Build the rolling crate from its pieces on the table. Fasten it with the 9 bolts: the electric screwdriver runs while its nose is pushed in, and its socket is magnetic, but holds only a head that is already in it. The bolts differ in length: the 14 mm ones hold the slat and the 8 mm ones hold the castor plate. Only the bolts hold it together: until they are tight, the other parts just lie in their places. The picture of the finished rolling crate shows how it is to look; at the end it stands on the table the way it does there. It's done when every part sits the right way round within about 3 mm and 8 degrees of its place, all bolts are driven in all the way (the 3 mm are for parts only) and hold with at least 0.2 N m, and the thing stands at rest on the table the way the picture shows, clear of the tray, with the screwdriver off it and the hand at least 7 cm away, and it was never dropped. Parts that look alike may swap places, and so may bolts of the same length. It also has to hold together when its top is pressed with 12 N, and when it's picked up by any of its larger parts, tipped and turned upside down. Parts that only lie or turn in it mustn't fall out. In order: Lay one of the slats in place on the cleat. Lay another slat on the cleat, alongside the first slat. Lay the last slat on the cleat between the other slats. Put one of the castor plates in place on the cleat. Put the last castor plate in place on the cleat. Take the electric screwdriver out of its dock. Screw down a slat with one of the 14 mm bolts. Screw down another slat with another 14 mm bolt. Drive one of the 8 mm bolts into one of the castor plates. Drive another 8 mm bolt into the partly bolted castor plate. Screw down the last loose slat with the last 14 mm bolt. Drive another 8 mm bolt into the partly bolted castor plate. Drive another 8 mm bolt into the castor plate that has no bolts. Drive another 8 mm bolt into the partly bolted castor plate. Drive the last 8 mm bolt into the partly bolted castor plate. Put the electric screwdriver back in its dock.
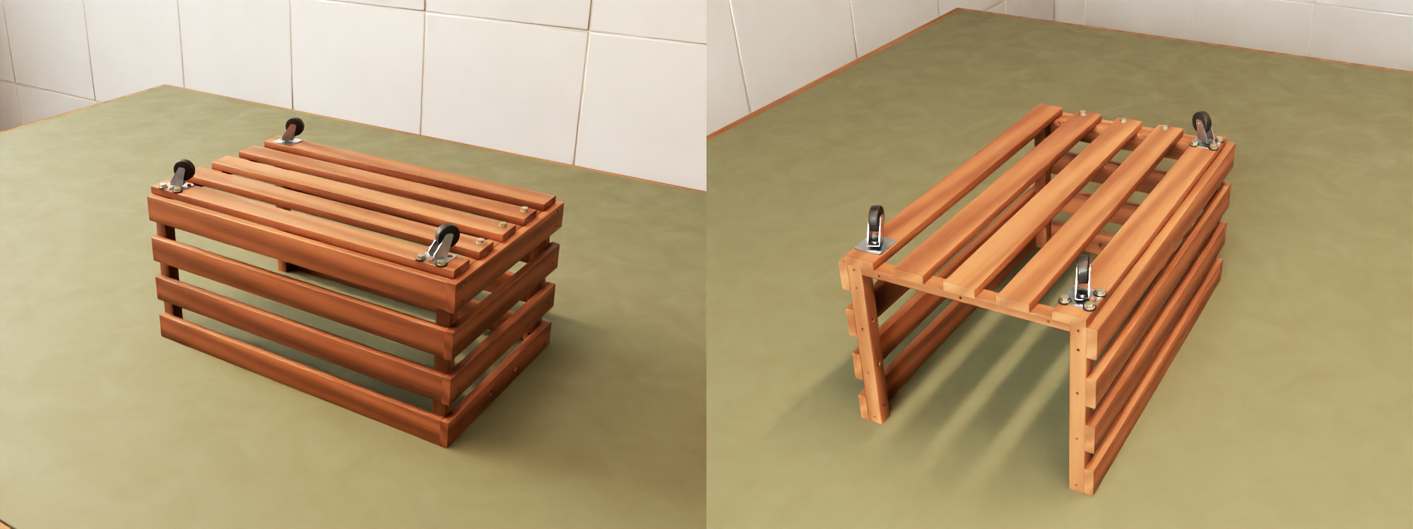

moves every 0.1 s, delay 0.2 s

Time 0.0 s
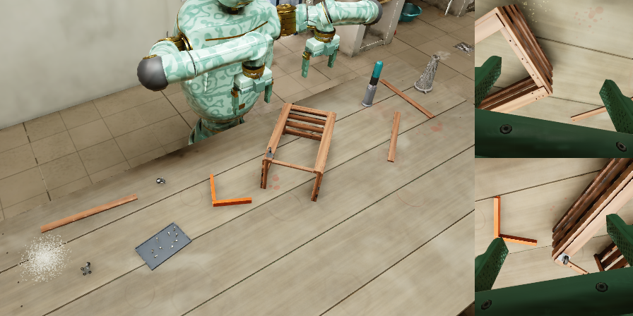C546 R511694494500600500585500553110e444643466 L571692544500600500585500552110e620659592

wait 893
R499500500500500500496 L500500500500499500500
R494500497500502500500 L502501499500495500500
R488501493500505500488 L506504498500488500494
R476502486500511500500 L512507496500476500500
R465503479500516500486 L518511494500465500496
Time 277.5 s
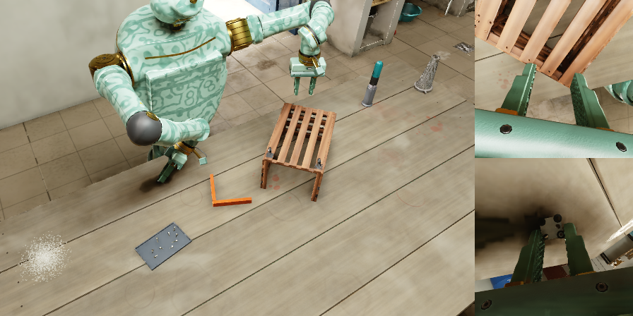C546 R432754469442571460514461409024e436671441 L556700521500600501400500497040e573657590

R514470496499509485500
R521473493499513478500
R525478492500516473500 L499499500500499501500
R527481491501519471500 L497499496498496502500
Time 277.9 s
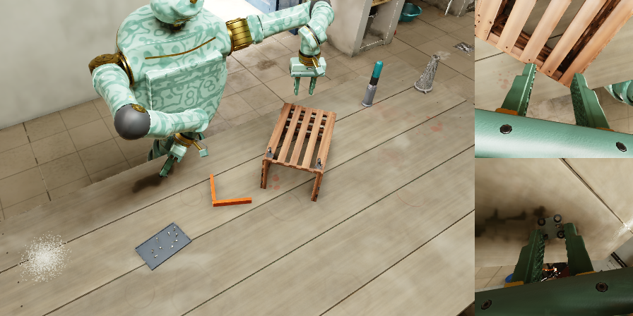C546 R436744468450579464500459409024e430663439 L556700521500600501400500497040e573657590

R527482491503520472500 L495499491497490504503
R527483492505521473500 L490498484495481509500
R528482492507521474500 L487497478494473513493
R528481492509522475500 L484496473494468516500
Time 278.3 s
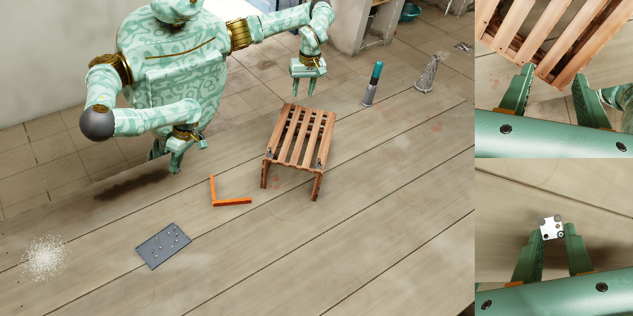C546 R448736464478595477459470414024e411659433 L555699518496600498401495486043e573657589

R528480493511522476500 L482495470495466519500
R528479492513522477500 L480495470496466522500
R528478492515522478500 L480495470498466523496e502505494
R528478493517522479500 L481494470500466524500
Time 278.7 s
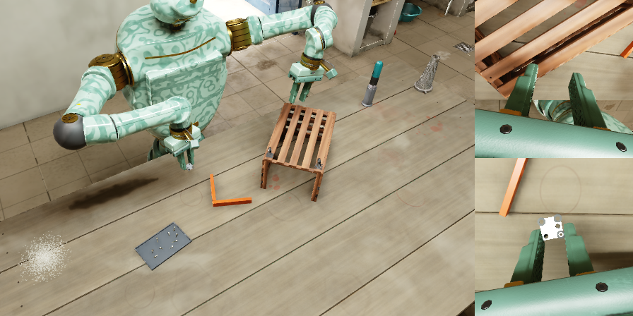C546 R460728461509599493428502431024e393665431 L548698506476596484422471445036e574659586

R528479494518521480500 L481493470501468526500
R528480494520520481500 L482494469503469527500
R529478493522519481500 L482494469505471528496
R529476492524519482500 L482493469507472530500
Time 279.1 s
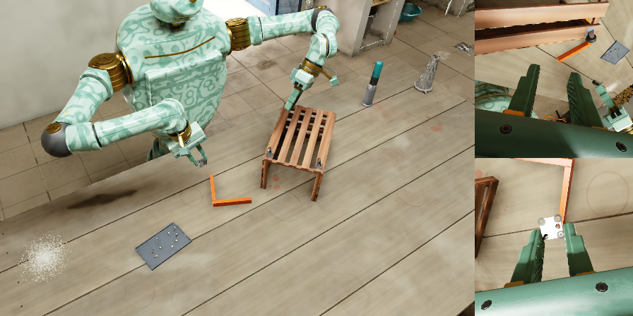C546 R471719457538592509416539462024e382673432 L540695494455584468470452417032e575662582

R528475492525517483500 L482492469508474531500
R528475493527516484500 L482492470510475532500e501507487
R527475493529514485500 L482492471511477533496
R526474493530512486500 L482492472512480534500
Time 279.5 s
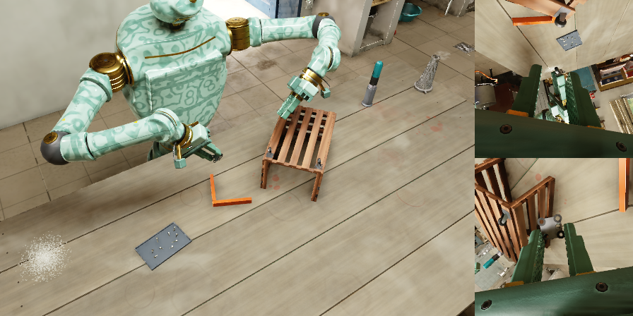C546 R483708454564573525425566502024e378682433 L532693480438565456524462411028e576666577

R525474493531511487500 L483493472513482535500
R524475493531509488500 L483493472514484535500
R523476493530507489500 L482491472514486535496
R520479494527504491500 L482492472514489533500
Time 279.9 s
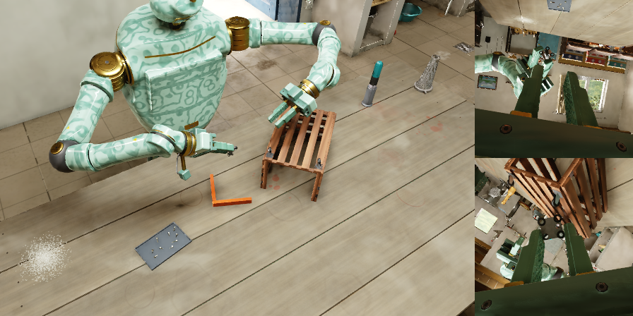C546 R494698450581545538442568545024e380692435 L525690468426541446559501419024e576670570

R517483495522503492500 L482494471513492530500
R512488497515502494500 L479498474509496521500
R507493499509500497500 L477501480504498510500
R503496501505500498500 L480501486501499504500
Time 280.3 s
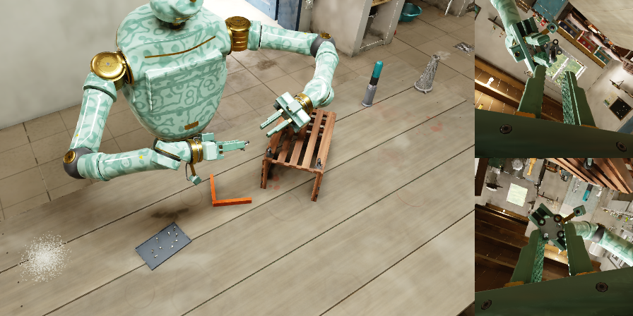C546 R502690447588520544453553570024e386701437 L517687456421518441560544433020e575677561

L487501492
R500499501 L494500497
hold
hold
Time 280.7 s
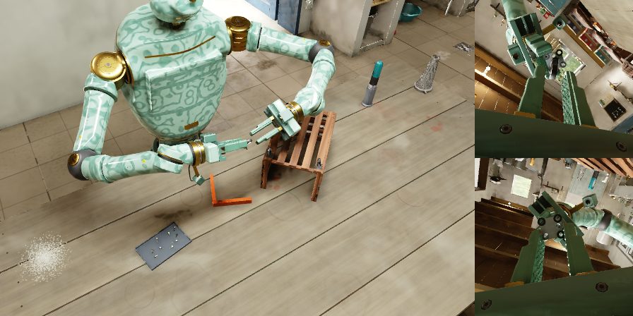C546 R503688447588515545454550574024e388703438 L510688450421515441558549434020e573679553

L500500500
hold
hold
L499499501
hold
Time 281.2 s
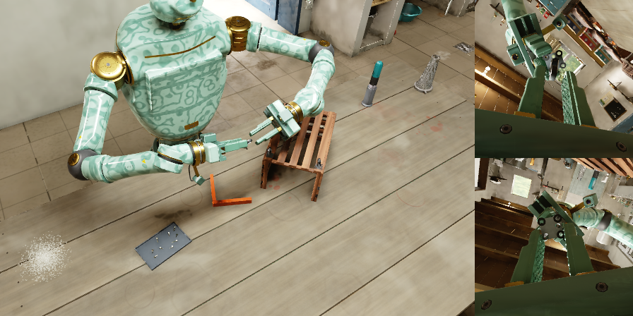C546 R503688447588515545454550574024e388703438 L510688450421515441558548434020e573680553

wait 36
L499499500
L497499497500501500500
L495500495
L493500493
L492500494
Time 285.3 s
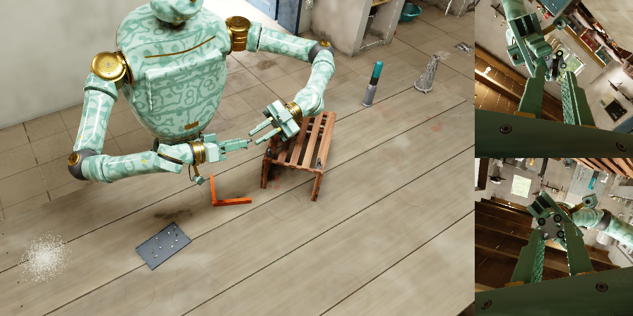C546 R503688447588515545454550574024e388703438 L510688449420515442557548434020e573679552

L492500495
L494501497
L497500499
hold
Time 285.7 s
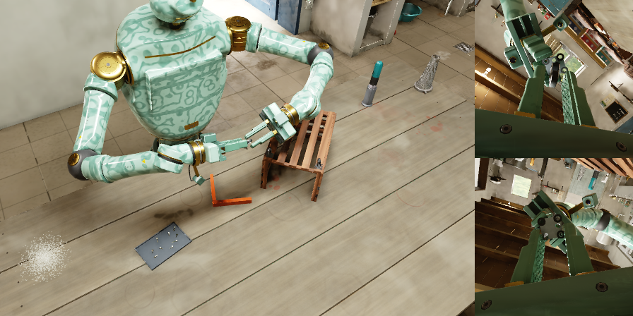C546 R503688447588515545454550574024e388703438 L506688447420515442557548434020e572680549

hold
L500500501500500500480
hold
hold
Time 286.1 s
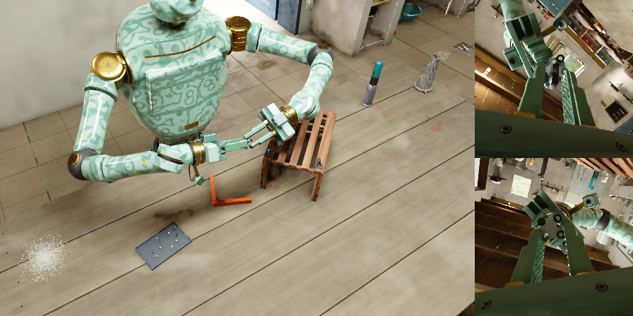C546 R503688447588515545454550574024e388703438 L506688447420515442557548434020e572680548

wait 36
R500499500500500500511
hold
hold
hold
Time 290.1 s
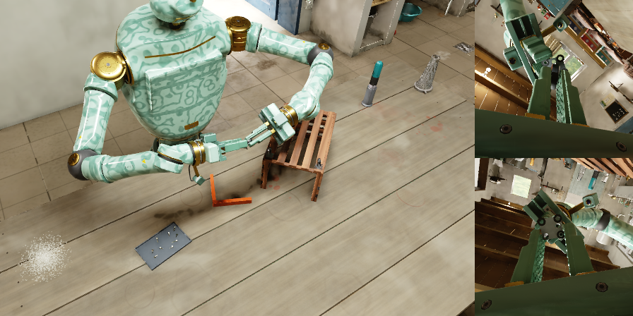C546 R503688447588515545454550574026e388703438 L506688447420515441557549434008e572680548

R499500501
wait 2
R496499499
R491497496499500500503
R481499491494499499500 L499499500
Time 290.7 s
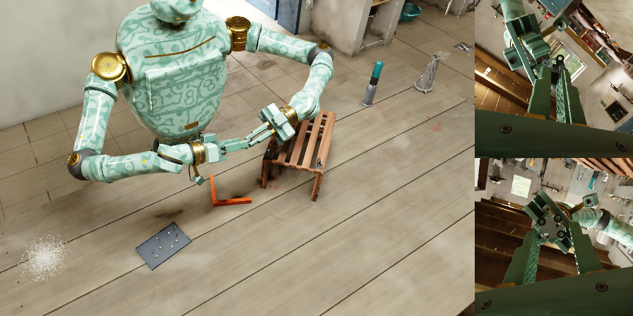C546 R503688447588515545454550574035e388703438 L506688447420515442557548434008e572680548

R471503486485497498497
R469510484474494497500 L503499503
R474517487465492495497 L508499507500501499500
R480522489460489495500 L518500515498502493500
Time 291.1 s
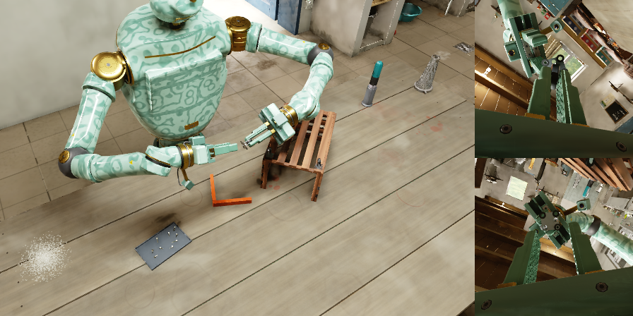C546 R494689442587520544454561564033e382701438 L506688447420515442557548434008e572680548

R481522489459486495500 L527502524495503485500
R481521488459484495500 L533506531493505477500
R481523489460482496497 L535510534491508470500
R480523488461481497500 L536513535491511466500
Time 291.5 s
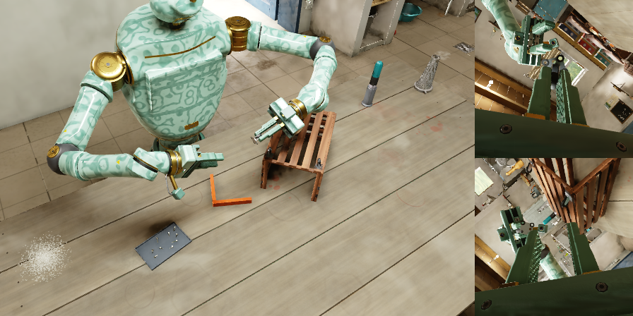C546 R485698437582539542453587511030e376697438 L515689454421524443562536430008e574677555

R480523487462479497500 L536513535491514466500
R479523487462477497500 L537512536492516466500
R480523488464475497496 L538512537493518466500
R480522489466473499500 L538512538495519468500
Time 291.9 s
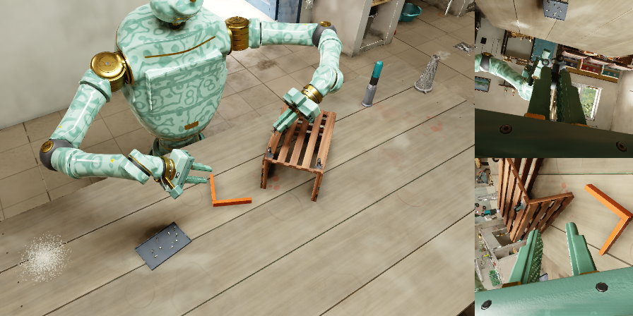C546 R477708431573558537464578450027e372693437 L530694469430551450556496418008e576669567

R480520488467471500500 L537512538496521469500
R480520487467469500500 L538512538497524469500e498487517
R479521488469468500497 L539512538499525470500
R479521488471467501507 L540511539500526472500
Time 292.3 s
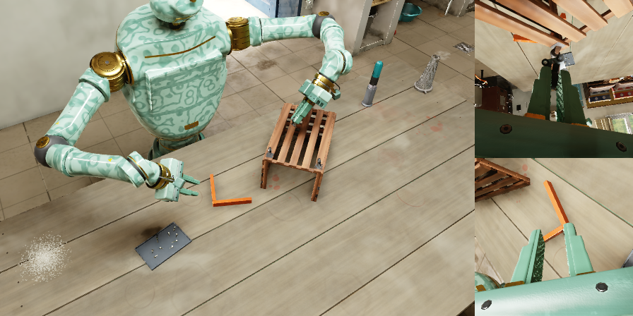C546 R468717426560574531495542410023e370689437 L546699484447576462523470408008e576665577

R480521488473466502500 L540509540502527473500
R480521488474465503500 L540508540504529475500
R479520487476464504497 L539507539506529476500
R479520487478463505507 L538508537508529478500
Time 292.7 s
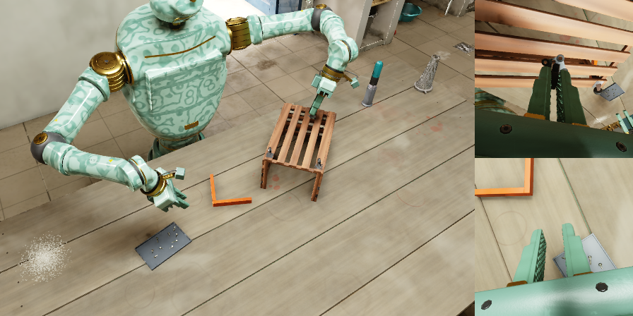C546 R460726420545586523541503409020e369686437 L563704501469593478474470408008e575661584

R479520486479461506500 L538508536509529479500
R480519487481461507500 L531513529508524484500
R480519488483460508496 L521520520506516489500
R479519488485460509500 L511522510504508494500
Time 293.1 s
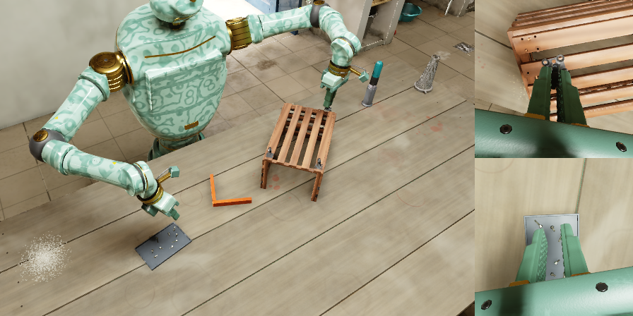C546 R451735415528595515583484446017e369683436 L579708516493600496433492426008e574660589

R479519488487460509500 L504516504
R481517490490464509500 L500509501
R484514492493470509500
R489510494495478507500
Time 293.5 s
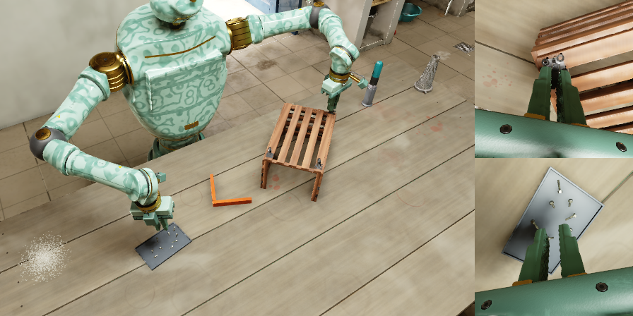C546 R443743410510599505599490504013e371680435 L583716520500600501425501434008e574662591

R493506496497485504500
R496503498498492502500
hold
hold
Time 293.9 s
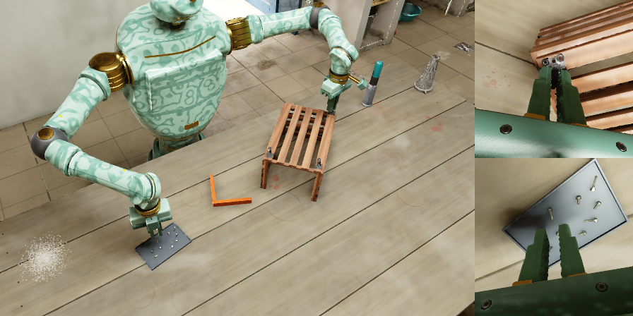C546 R438747407500600500594500533013e372679435 L583716520500600501425500434008e574663591

hold
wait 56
L499502500
L499503499
L499504499
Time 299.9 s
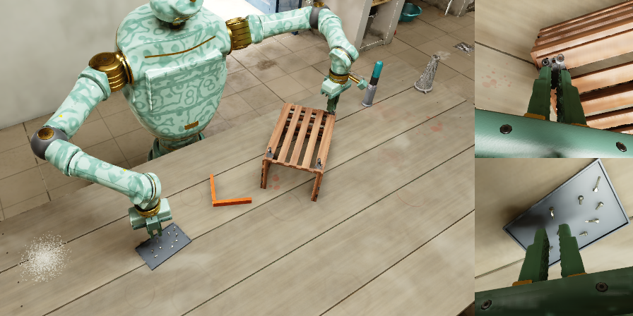C546 R438747407500600500594500534013e372679435 L583716520500600501425500434008e574663591

L500503500
L500502501
L500502501
L499502500
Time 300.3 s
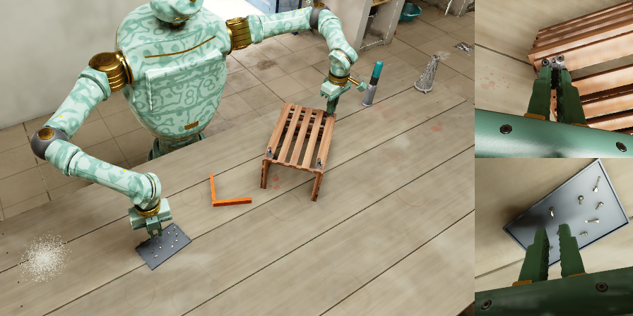C546 R438748407500600500594500534013e372679435 L583718519500600501425500434008e574663591

L499502500
L499502500
hold
L499502500
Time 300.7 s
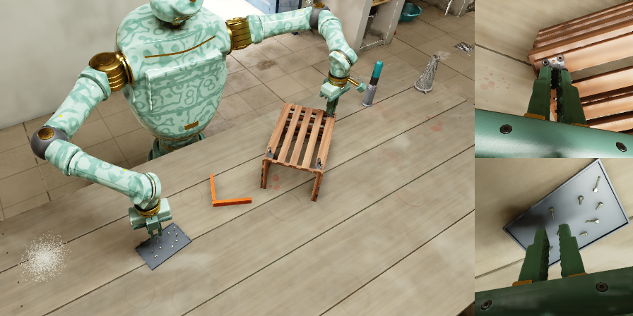C546 R438747407500600500594500534013e372679435 L583719519500600501425501434008e574663591

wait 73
L499502500501500500515
L499502500501500500512
hold
hold
hold
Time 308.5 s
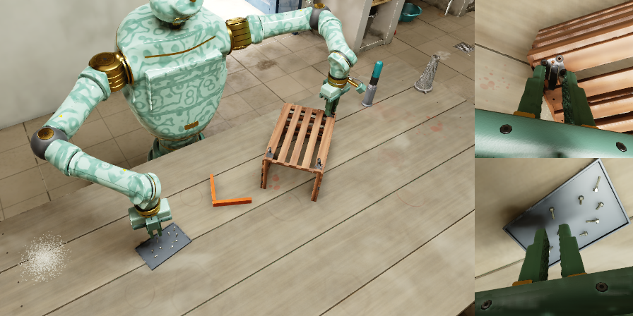C546 R438748407500600500594500534013e372679435 L583719519500600502425501433020e574663590

hold
L500496500
L500490501e499494501
L501480502499501500500
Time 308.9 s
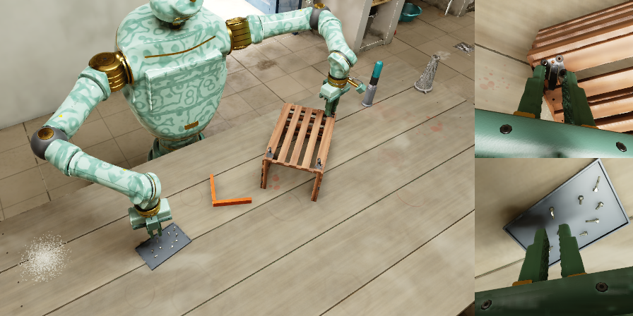C546 R438747407500600500594500534013e372679435 L583719519500600502425501433020e574663591

L503468503500502500500
R499501501 L510464510500506500503
L519467520500512500500
L526477531500517501504
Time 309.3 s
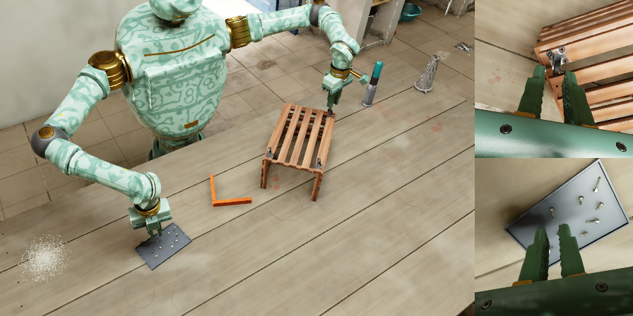C546 R438747408500600500594500534013e372678435 L584709520500600501424501435020e573660591

L531487537501520500500
L534494540501522500503
L535496540500522500500e495514518
L535497541500522500504
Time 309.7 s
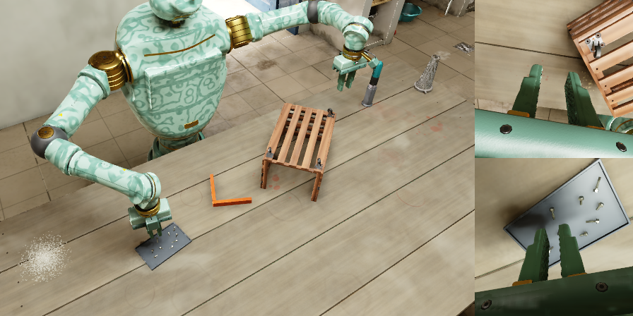C546 R438747408500600500594500534013e372678435 L596701533500600501410500456030e571661598

L535497541501522500500
L535495540501522499503
L534495540501522499500
L534495540501522499504
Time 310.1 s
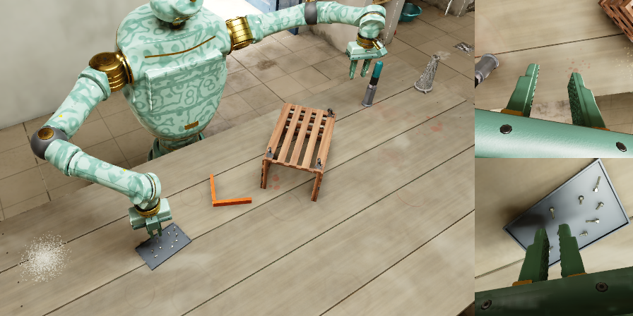C546 R438747407500600500594500534013e372679435 L611699550500600500401500487037e569665605

R500500500 L534495541501522499500
L534495542501522500503
L534496541501522500500
L534498538501522499503
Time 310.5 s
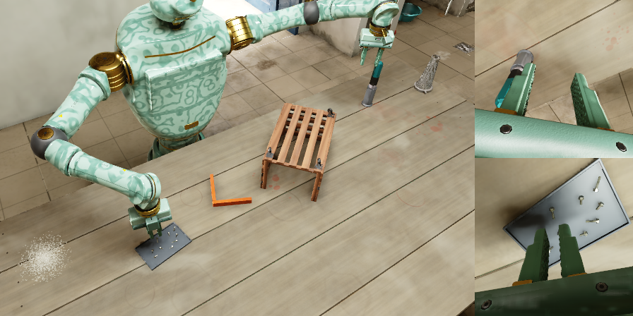C546 R438748407500600500594500534013e372679435 L625697566500600500402500519044e569666606

L533499536501521499500
L526505530501516499500
L516516519501510499500
L509521510501505499500
